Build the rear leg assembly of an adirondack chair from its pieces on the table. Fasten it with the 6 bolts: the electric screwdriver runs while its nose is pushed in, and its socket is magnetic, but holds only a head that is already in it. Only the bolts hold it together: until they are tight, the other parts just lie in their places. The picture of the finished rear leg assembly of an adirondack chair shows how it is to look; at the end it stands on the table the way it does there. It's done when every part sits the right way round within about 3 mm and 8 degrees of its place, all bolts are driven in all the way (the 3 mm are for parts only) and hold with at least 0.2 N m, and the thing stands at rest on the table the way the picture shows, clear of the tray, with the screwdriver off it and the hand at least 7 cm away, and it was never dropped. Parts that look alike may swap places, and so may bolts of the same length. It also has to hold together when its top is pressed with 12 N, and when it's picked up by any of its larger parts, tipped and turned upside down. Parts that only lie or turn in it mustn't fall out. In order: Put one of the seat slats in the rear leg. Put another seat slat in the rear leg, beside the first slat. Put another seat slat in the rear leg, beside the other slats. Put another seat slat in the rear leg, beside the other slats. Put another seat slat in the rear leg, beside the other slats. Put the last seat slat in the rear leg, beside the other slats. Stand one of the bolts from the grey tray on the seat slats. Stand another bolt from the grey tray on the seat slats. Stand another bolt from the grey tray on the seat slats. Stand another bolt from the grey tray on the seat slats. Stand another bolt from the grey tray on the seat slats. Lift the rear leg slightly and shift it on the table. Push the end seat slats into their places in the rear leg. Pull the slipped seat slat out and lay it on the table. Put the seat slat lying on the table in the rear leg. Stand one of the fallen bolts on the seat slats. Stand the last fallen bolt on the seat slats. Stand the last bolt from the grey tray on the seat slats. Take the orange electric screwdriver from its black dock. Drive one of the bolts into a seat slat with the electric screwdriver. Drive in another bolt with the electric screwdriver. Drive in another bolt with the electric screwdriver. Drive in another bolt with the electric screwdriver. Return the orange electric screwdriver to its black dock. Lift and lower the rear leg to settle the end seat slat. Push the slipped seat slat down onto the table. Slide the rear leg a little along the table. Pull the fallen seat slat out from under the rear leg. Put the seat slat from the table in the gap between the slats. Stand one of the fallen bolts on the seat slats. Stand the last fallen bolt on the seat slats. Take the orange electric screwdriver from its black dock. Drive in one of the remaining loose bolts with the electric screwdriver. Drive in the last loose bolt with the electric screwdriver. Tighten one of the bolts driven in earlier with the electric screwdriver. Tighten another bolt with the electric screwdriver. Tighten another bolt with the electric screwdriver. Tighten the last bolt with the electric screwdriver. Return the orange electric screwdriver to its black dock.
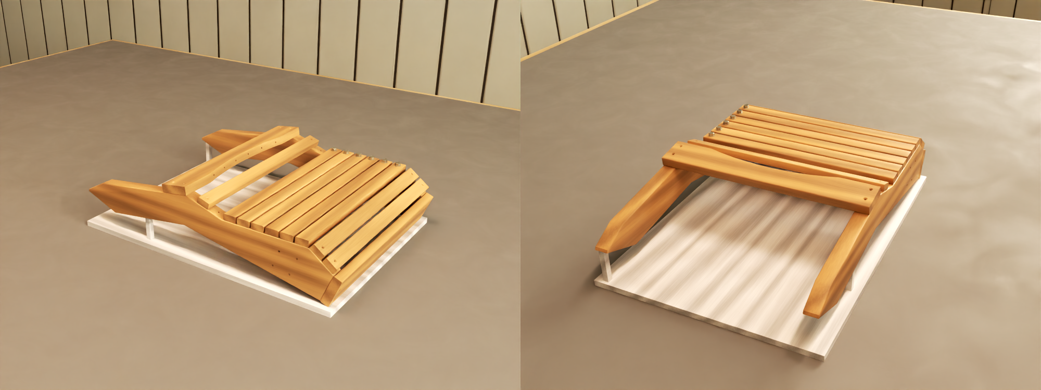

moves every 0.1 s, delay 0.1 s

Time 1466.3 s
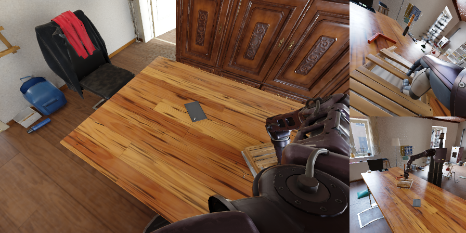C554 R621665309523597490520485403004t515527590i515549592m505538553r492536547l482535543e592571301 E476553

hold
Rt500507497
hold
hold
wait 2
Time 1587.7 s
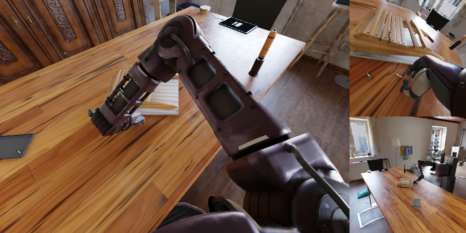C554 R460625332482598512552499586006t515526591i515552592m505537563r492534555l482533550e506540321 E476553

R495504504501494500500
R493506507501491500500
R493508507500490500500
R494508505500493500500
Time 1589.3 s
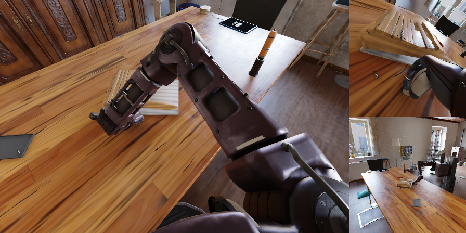C554 R457629336481598509539499592006t515526591i515552592m505537563r492534555l482533550e506544322 E476553

R499501499
R500499499
hold
hold
R499500499
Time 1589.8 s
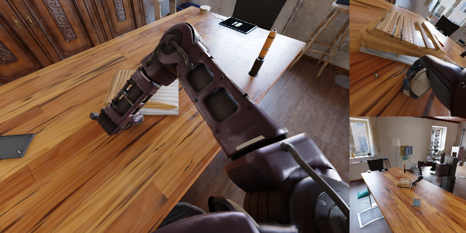C554 R457630336481598509539499592006t515527591i515552592m505537563r492534555l482533550e506544322 E476553

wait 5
R500501499t500501500
Rt500504499i500497499m500500499r500500499l500500499
Rt500506498i501495498m500500497r500500497l500500498
Rl501500498
Rm500500497l501500498
Rt500502499i500498499m500500497r500500498l501500498
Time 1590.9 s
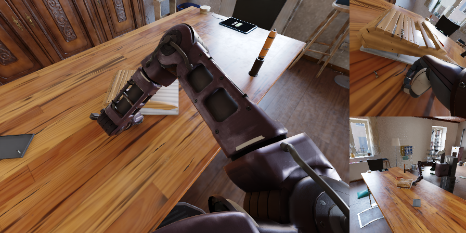C554 R457630336481598509539499592000t515531589i516548590m505537560r492534553l482533548e506544322 E476553

R499500499t499497502i499502502m500500503r500500503l500500502
R500501499t500499501i500500501m500500503r500500502
R500501499t500502500i500497500m500500501r500501500l499500500
Ri501496499m500500497r500500497l500500498
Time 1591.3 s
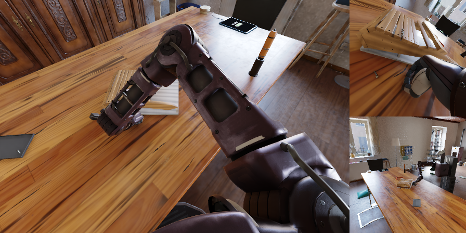C554 R457630336481598509539499592000t515532589i516548590m506536561r492533554l483533549e506544322 E476553

Rt500503499
Rm500500497r500500498l501501498
Rm500500497r500500498l501501498
Ri500498500
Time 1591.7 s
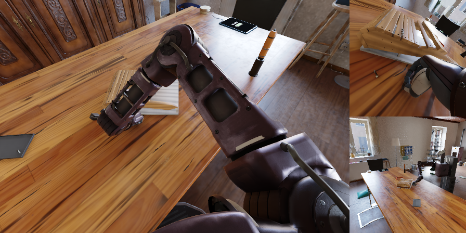C554 R457630336481598509539499592000t515533589i516545590m506537558r492534551l482533547e506545322 E476553

Rr500501498l500500498
Rm500501499
hold
Rl500501500
Rt500503500
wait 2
Ri500498499
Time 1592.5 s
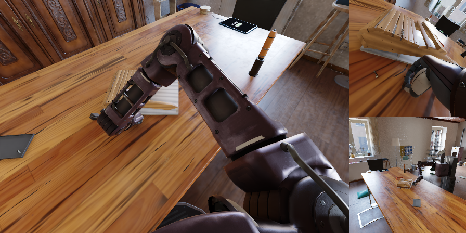C554 R457630336481598509539499592000t515534589i516545591m506538555r492535549l482535544e506544322 E476553

hold
R500501500
R500500500t500502499
R500496500
R500490500i500498500
R500481499t500501500m500500501
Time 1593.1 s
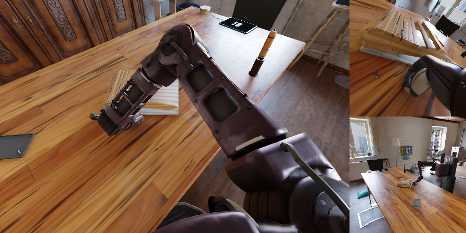C554 R457630336481598509539499592000t515534589i516545591m506538555r492535549l482535544e506544322 E476553

R500474498i500499499r500500501l500499501
R499469499
R500466500t500502499i500498499e507475498
R501468500m500499501
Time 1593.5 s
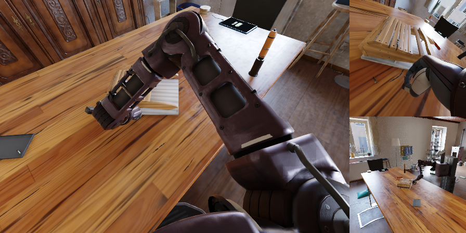C554 R457621336481598509539499592000t515534590i516545591m506537556r492535550l482534545e509538322 E476553

R500471499
R499480499
R499488499
Rr500500501
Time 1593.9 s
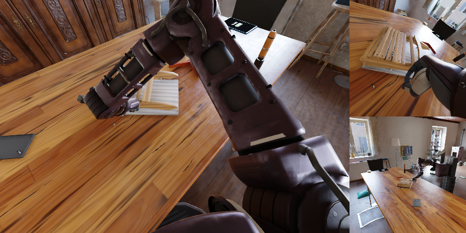C554 R457610336481598509539499592000t515534590i516545591m506537557r492535550l482534545e512530321 E476553

R500499499
Rt501502499
hold
hold
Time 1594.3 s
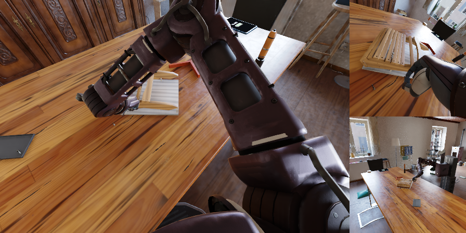C554 R457609336481598509539499592000t515534590i516545591m506536557r492535551l482534545e512530321 E476553

hold
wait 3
Rl500500501
R500495499
R500489499
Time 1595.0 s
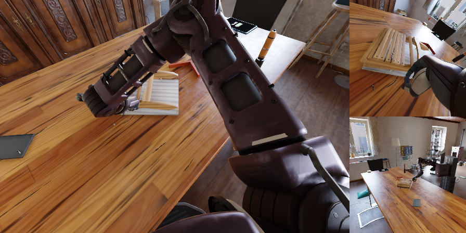C554 R457609336481598509539499592000t515534590i516545591m506536557r492535551l482534546e512530321 E476553

R499477499e502479493
R499464499e502466487
R499462498
R499472498
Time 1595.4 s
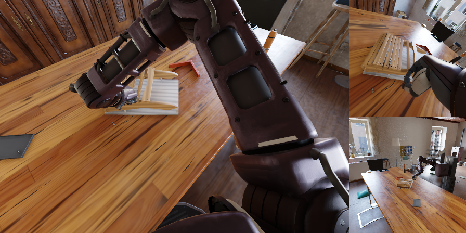C554 R457599336481598509539499592000t515534590i516545591m506536557r492535551l482534546e513522319 E476553

R500486499
hold
hold
hold
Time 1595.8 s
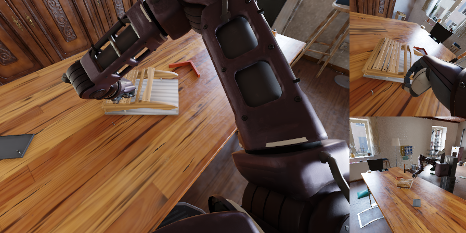C554 R457594336481598509539499592000t515534590i516545591m506536557r492535551l482534546e514517317 E476553

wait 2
R498500498500498500500t500502499
R494501496500494499500
R489501494499489498500
R484502493499483497500e499508504
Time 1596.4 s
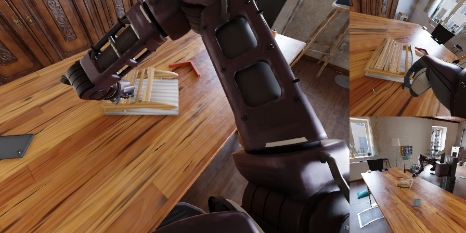C554 R456594335481598508535499594000t515534590i516545591m506536557r492535551l482534546e514518317 E476553

R482501492499478496500e502513507
R480501492499474496500e504516508
R480500493500472495500e505516508
R480498494500470495500e507518509
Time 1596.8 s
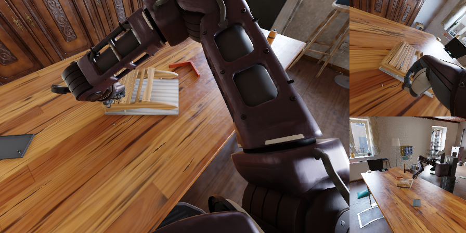C554 R449594332485599501505499600000t515534590i516545591m506536557r492535551l482534546e514521319 E476553

R481497496501468494500e509519510
R483496500501467494500e511521510
R485495503502466494500e512523510
R487495506503466495500e512524510
